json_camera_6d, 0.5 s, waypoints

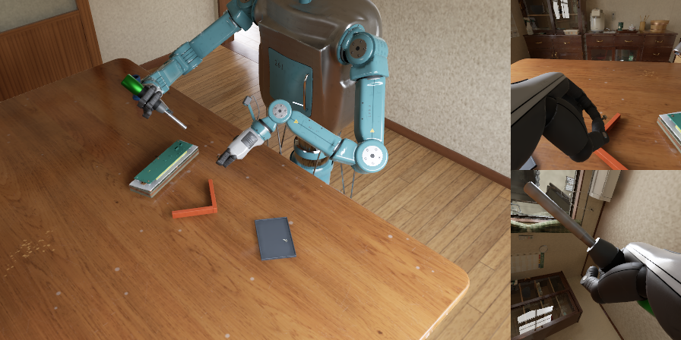R -314 -148 1323, -37 72 -58, 52 -36 -78, 0, tips 35 64 103, 20 38 67, 5 38 67. L -103 -24 1421, -64 48 60, 34 -53 78, 0, tips 18 -39 106, 19 -51 108, 6 -45 62. Base. Camera 1044, -1 -77 -64
{"right": {"position": [-0.314, -0.148, 1.323], "rotation": [0.770, 0.591, 0.239, 0.516, -0.357, -0.779], "gripper": 0.000, "thumb": [0.035, 0.064, 0.103], "index": [0.020, 0.038, 0.067], "middle": [0.005, 0.038, 0.067]}, "left": {"position": [-0.103, -0.024, 1.421], "rotation": [-0.694, -0.698, -0.177, 0.337, -0.532, 0.777], "gripper": 0.000, "thumb": [0.018, -0.039, 0.106], "index": [0.019, -0.051, 0.108], "middle": [0.006, -0.045, 0.062]}, "base": [0.000, 0.000, 0.000]}

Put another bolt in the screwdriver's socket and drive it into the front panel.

{"right": {"position": [-0.314, -0.148, 1.323], "rotation": [0.771, 0.589, 0.241, 0.514, -0.354, -0.781], "gripper": 0.000, "thumb": [0.034, 0.065, 0.102], "index": [0.022, 0.047, 0.057], "middle": [0.006, 0.046, 0.059]}, "left": {"position": [-0.114, -0.037, 1.421], "rotation": [-0.626, -0.678, -0.385, 0.222, -0.629, 0.745], "gripper": 0.000, "thumb": [0.019, -0.043, 0.104], "index": [0.020, -0.048, 0.106], "middle": [0.006, -0.044, 0.063]}, "base": [0.000, 0.000, 0.000]}
